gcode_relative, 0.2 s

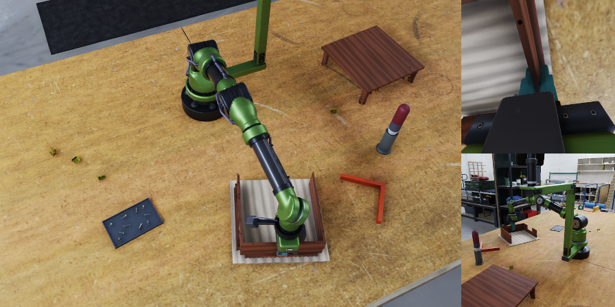R 600 -26 43, 0 0 -100, 92 -38 0, 11. Camera 943 -341 1097, -53 24 -81, 41 91 1

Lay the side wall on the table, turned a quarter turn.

G91 G1 X0.3 Y0.0 Z12.7 A0.0 B0.0 C0.0 S0.1
